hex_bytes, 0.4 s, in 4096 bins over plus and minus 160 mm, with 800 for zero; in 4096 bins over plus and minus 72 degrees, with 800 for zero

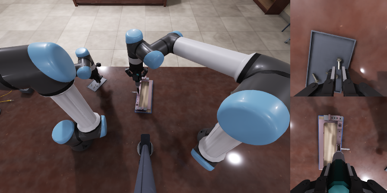R -50 607 484, -1 100 0, -100 -1 1, 29. L -385 796 606, 1 100 0, 95 -1 -32, 10. Camera 847, 0 87 50, 100 0 0

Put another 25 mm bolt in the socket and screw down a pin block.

7FD803853800800800C688007FF800800800800E1F
